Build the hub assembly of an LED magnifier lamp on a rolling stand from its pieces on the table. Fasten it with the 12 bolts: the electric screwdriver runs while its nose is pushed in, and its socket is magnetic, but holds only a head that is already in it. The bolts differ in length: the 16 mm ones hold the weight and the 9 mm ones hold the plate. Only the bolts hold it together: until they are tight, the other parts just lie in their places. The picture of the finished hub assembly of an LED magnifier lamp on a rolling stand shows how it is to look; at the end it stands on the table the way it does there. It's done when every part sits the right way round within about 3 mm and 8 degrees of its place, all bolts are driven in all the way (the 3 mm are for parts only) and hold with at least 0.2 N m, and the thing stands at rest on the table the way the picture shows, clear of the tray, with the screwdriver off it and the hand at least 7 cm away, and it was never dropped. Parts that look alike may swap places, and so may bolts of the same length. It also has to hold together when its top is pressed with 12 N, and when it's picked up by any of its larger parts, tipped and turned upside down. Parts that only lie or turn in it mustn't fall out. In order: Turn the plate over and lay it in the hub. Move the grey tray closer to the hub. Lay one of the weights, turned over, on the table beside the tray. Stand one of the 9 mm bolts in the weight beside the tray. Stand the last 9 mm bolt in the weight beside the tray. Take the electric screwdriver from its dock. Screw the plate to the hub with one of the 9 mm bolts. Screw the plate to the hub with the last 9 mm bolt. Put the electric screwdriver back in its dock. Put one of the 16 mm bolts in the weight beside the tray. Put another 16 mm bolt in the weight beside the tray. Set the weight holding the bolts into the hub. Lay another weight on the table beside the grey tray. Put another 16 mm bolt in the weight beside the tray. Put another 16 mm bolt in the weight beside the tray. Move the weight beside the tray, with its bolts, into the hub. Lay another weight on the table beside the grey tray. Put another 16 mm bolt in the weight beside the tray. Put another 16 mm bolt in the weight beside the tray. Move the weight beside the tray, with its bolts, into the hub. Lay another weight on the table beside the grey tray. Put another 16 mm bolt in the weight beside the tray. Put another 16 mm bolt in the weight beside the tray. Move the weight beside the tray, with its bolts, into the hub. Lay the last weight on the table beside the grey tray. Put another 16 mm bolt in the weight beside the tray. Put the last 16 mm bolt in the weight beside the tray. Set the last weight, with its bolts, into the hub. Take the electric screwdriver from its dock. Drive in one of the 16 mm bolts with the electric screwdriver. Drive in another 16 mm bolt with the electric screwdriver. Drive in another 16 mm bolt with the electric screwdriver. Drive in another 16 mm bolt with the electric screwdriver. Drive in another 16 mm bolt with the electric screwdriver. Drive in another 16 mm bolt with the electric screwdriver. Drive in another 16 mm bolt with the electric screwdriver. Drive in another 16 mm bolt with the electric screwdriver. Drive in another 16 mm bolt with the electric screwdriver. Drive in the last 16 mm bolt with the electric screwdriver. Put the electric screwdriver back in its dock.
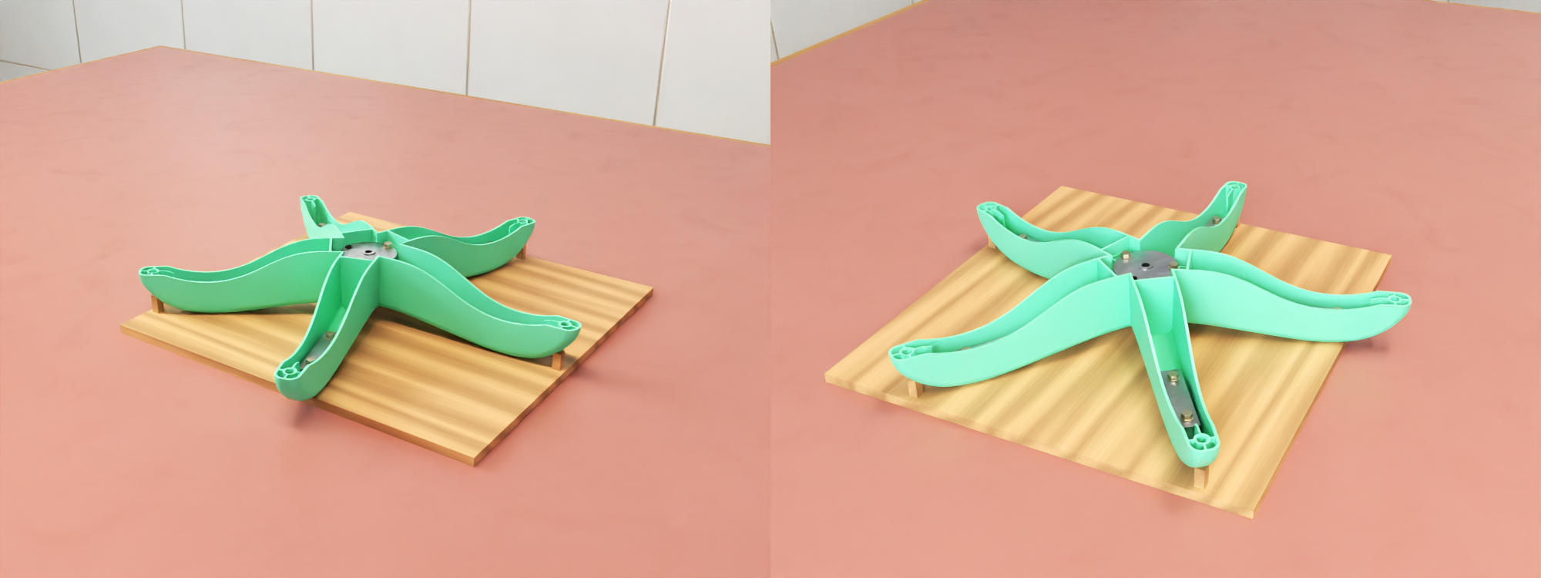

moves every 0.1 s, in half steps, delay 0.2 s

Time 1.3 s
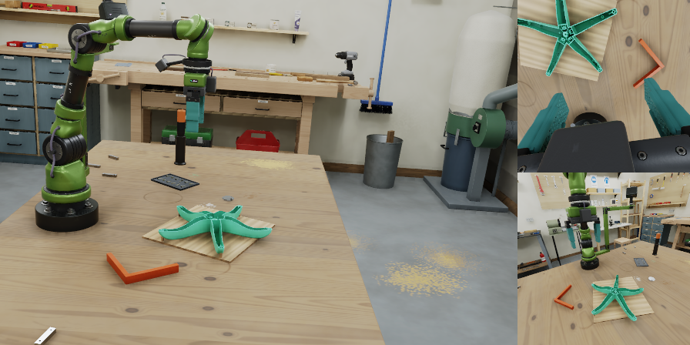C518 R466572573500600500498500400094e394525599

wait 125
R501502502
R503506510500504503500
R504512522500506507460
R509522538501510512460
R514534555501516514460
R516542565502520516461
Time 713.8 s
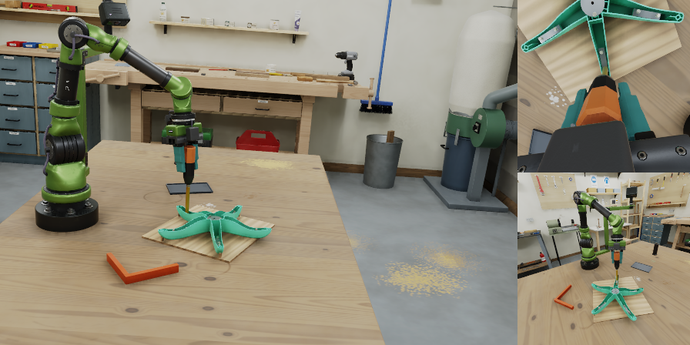C518 R457615619512599489432500427036e383523606

hold
hold
hold
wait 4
R497508500
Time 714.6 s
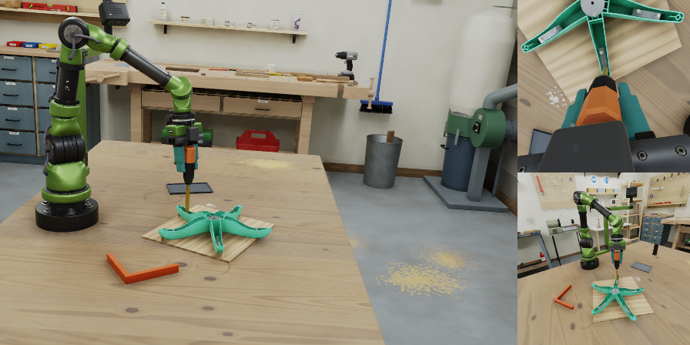C518 R457615619512599489432500427036e383523606

R497504500
R500498500
R500498500501496502500
R500500500501492502500
R498500501501492502500
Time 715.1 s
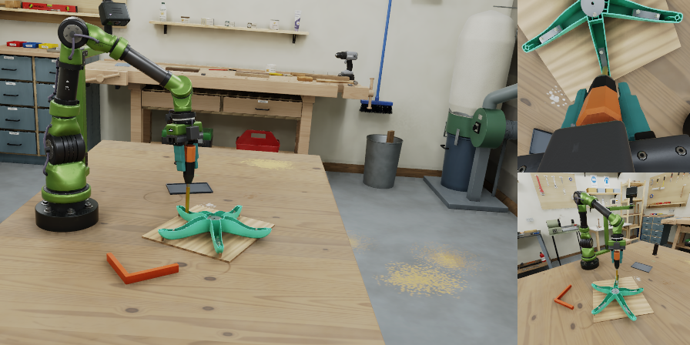C518 R457614619512599489432500427036e383523606

R498496501
R497490500
R500484500
R500488500
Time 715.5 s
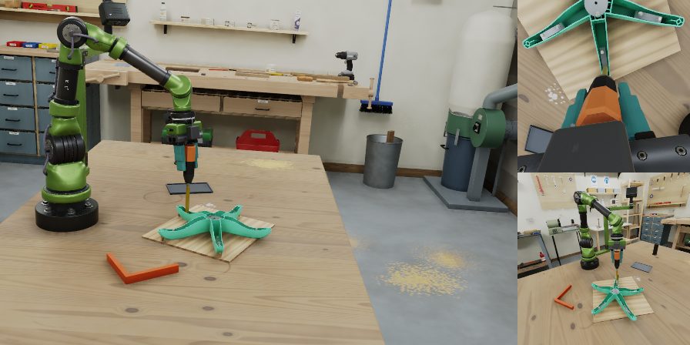C518 R457613619512599490435500424036e382523607

R500494500
hold
hold
hold
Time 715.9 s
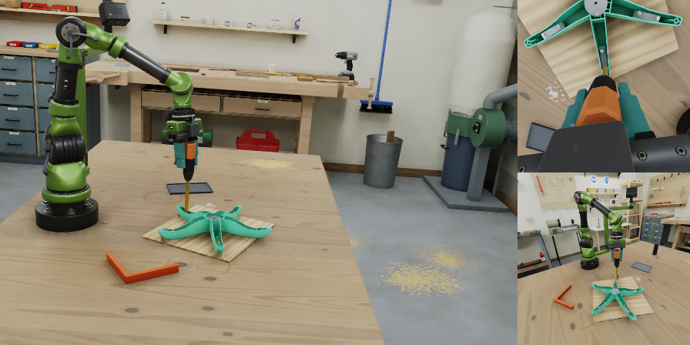C518 R457611619511599490435500424036e381523608

hold
hold
hold
hold
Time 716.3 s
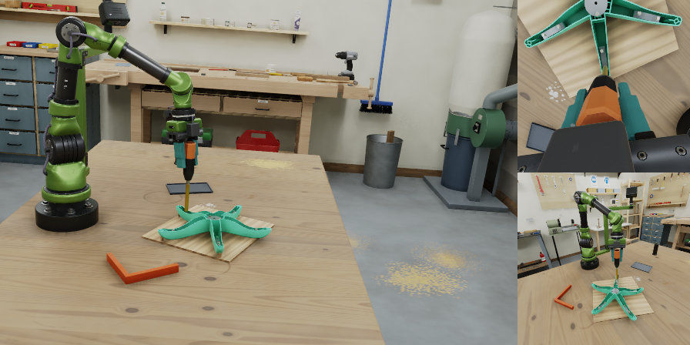C518 R457611619512599490435500424036e381523608

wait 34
R502492499
R505486494
R513484488
R521484482499500498500
R528486477
